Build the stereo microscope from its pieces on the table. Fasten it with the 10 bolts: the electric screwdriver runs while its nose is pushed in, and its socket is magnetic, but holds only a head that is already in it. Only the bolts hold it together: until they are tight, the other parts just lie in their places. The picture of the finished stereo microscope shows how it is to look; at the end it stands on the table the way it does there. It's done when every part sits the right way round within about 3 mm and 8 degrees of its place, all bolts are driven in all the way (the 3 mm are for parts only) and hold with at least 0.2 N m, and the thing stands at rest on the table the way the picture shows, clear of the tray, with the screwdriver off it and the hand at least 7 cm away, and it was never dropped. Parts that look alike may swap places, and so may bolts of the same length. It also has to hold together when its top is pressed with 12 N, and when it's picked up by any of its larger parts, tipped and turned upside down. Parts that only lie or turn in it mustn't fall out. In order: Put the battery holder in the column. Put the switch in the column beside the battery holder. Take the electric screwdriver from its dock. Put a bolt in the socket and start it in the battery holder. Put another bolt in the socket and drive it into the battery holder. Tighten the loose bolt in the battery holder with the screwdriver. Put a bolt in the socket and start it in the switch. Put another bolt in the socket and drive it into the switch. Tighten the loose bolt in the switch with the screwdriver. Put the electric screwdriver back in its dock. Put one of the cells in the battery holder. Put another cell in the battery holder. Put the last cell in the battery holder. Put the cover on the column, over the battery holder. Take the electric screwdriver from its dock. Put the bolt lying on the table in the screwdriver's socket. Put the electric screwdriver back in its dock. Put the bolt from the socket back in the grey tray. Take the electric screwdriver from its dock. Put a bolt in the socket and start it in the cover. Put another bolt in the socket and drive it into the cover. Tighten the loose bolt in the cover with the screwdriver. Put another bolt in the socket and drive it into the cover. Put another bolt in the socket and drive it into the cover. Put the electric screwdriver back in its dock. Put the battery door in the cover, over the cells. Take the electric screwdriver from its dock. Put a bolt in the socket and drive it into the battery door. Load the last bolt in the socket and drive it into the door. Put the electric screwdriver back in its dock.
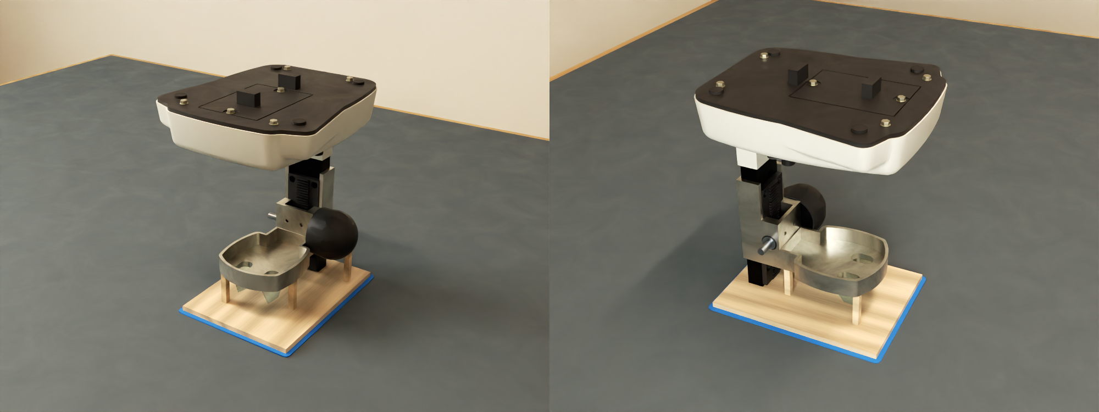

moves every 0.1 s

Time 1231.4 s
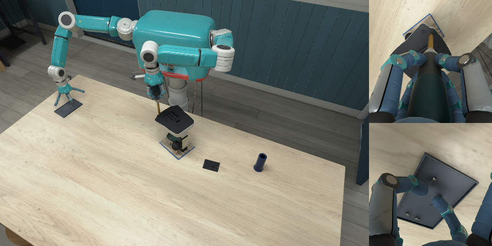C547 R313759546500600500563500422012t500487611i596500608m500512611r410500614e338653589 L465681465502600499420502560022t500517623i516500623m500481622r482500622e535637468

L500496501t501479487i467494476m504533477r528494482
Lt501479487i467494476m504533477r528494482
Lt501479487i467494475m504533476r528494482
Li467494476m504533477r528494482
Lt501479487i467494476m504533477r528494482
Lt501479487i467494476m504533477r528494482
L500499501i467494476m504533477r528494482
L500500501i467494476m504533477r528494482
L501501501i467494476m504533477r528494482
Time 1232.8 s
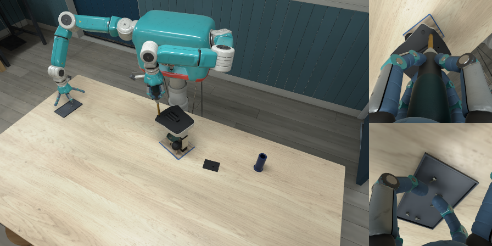C547 R313759546500600500563500422012t500487611i596500608m500512611r410500614e338653589 L464681465502600499420502560022t500517623i516500623m500481622r482500622e535637468

Lt501479487i467494476m503533476r528494482
Lt501479487i467494476m503533476r528494482
Lt501479487i467494476m503533477r528494482
Lt501479487i467494476m503533477r528494482
Lt501479487i467494476m503533477r528494482
Lt501479487i467494476m503533476r528494482
L500497501t501479487i467494476m503533476r528494482
L500495500t501479487i467494476m503533477r528494482
L500494500t501479487i467494476m503533477r528494482
Lt501479487i467494476m503533477r528494482
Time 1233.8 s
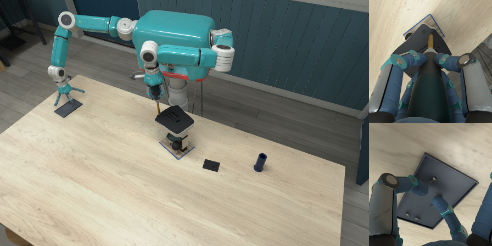C547 R313759546500600500563500422012t500487611i596500608m500512611r410500614e338653589 L464680464502600499420502560022t500517623i516500623m500481622r482500622e535637469

Li467494476m503533477r528494482
Li467494476m503533477r528494482
Li467494476m503533477r528494482
Li467494476m503533477r528494482
L500498502i467494476m503533477r528494482
L499499502i467494476m503533477r528494482
L499500501i467494476m503533477r528494482
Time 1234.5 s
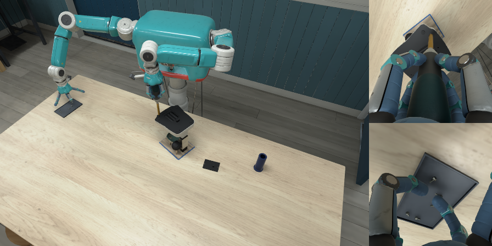C547 R313759546500600500563500422012t500487611i596500608m500512611r410500614e338653589 L464680464502600499420502560022t500517623i516500623m500481622r482500622e535637469

L500500501i467494476m503533477r528494482
L500500501i467494476m503533477r528494482
L500498501t501479487i467494476m503533477r528494482
Lt501479487i467494476m503533477r528494482
Lt501479487i467494476m503533477r528494482
Lt501479487i467494476m503533477r528494482
